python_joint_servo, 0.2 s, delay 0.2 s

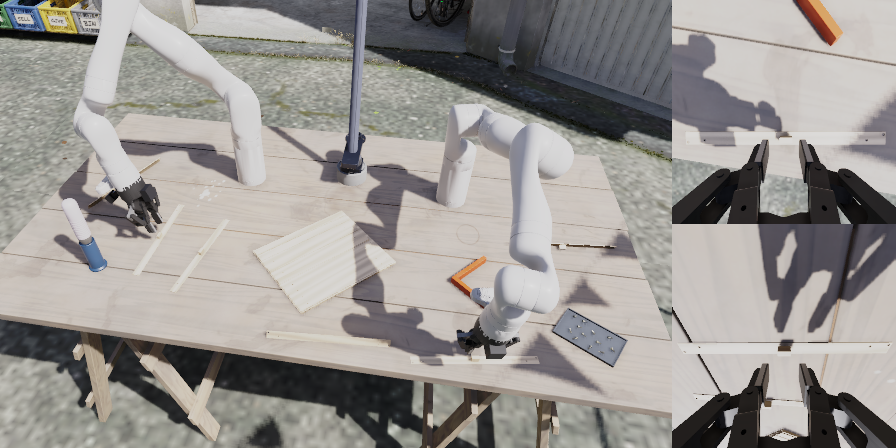R joints -58 39 -25 110 5 42 120, 383 -521 64, 1 26 -97, -100 4 0, 34. L joints -15 68 -32 44 27 89 164, 655 380 65, -26 -5 -97, -17 99 0, 34. Camera 1323 159 1017, -72 -12 -68, -16 99 0
right.servo_j([-1.012, 0.687, -0.444, 1.923, 0.084, 0.735, 2.102])
right.gripper.move(0.034)
left.servo_j([-0.265, 1.189, -0.562, 0.760, 0.463, 1.546, 2.861])
left.gripper.move(0.034)

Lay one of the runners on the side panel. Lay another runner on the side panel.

right.servo_j([-0.994, 0.750, -0.423, 1.941, 0.111, 0.656, 2.099])
left.servo_j([-0.267, 1.227, -0.554, 0.781, 0.471, 1.488, 2.857])
